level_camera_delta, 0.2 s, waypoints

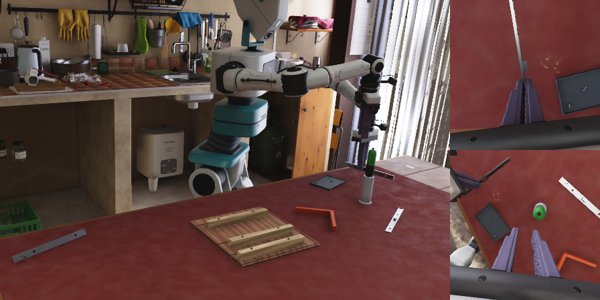R 531 436 1719, 6 99 16, 4 16 -99, 26. L 614 645 1954, -1 100 -3, -75 -3 -67, 4. Base. Camera 702, 2 29 96, 100 -5 0

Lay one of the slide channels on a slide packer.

R471498512514507498500 L470477486491493504497 B500500500
